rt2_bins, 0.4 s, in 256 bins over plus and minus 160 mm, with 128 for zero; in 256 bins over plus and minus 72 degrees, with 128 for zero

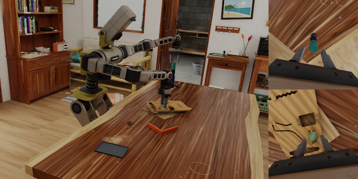R 476 44 63, 1 0 -100, 61 -79 1, 48. L 363 660 243, 1 0 -100, -82 -58 -1, 56. Base. Camera 888 -1469 669, -37 88 -31, 91 41 6

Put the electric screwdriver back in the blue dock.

0 128 128 128 128 128 128 143 127 128 135 128 128 128 126 128 128 128
